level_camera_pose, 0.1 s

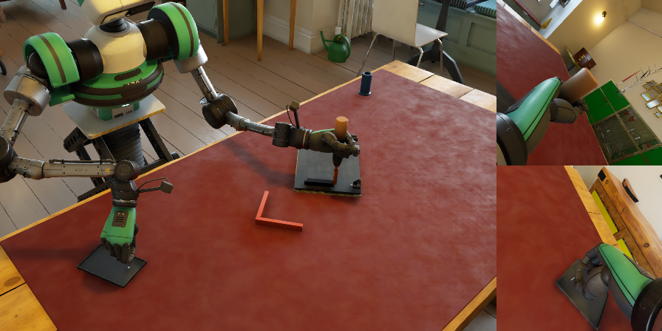R -292 920 901, 0 100 1, -14 1 -99, 0, tips 17 41 106, 19 50 108, 6 45 64, -10 43 57, -22 41 52. L 292 776 1171, 54 0 -84, -84 0 -54, 0, tips 15 -49 121, 23 -43 123, 5 -46 123, -9 -33 64, -21 -36 65. Base. Camera 1720, 0 58 82, 100 0 0
R427730475500600501486501401000t500500500i500500500m500500500r500500500l500500500 L573694543554500416416500446000t500500500i500500500m500500500r500500500l500500500 B500500500

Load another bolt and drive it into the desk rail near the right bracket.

R427730475501600501486501401000t502515490i503487490 L573694543554501416416500446000t494487493i495510494m500512492r500496496l500497494
